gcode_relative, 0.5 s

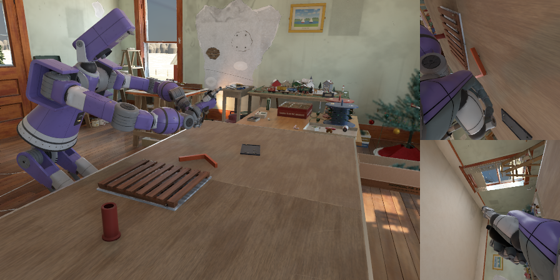R 642 168 1065, -11 71 70, 97 24 -9, 0, tips 66 95 79, 21 34 77, 5 29 64, -11 28 60. L 608 193 874, 89 11 -44, 7 92 37, 0, tips 17 -40 107, 19 -52 108, 7 -45 63, -10 -43 56. Base. Camera 903 -1244 1237, -17 94 -29, 98 18 2

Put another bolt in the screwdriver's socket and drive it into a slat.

T2 G91 G1 X0.1 Y-0.3 Z0.4 A-2.5 B2.8 C-7.1 S0.5
